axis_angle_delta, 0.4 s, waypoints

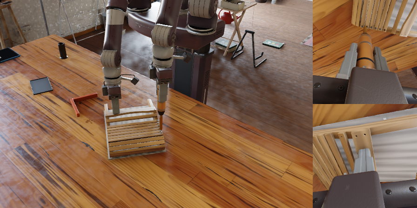R 476 83 93, 9 12 -99, -60 -79 -15, 0. L 431 291 241, 1 -1 -100, -60 -80 0, 30. Base. Camera 1098 860 825, -61 -54 -58, -67 75 0

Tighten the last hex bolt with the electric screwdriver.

right position: -0.1 0.0 -0.3; gripper: 0.0
left position: 0.4 0.7 0.0; rotation: 0.48 0.56 0.67 0.6; gripper: 1.9
base: 0.0 0.0 0.0
